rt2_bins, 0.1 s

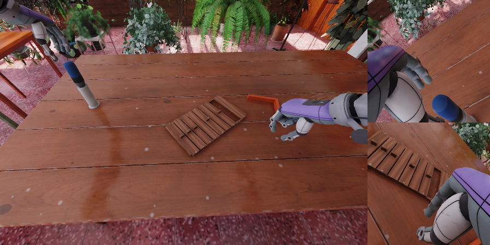R 483 -197 133, 1 0 -100, 71 71 0, 9, tips 15 30 124, 15 64 125, 7 44 74, -10 40 66. L 575 539 247, -2 -5 -100, -96 -27 4, 58, tips 15 -10 124, 21 -83 125, 4 -83 125, -12 -84 122. Base. Head 13 50. Camera 182 17 471, 63 14 -77, 22 -97 0

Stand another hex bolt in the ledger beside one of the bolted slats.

0 128 128 128 128 128 128 227 128 127 128 128 130 128 128 128 128 128 128 128 128 128 128 128 128 128 102 128 128 128 128 128 128 128 128 128 128 128 128 128 128 128 128 128
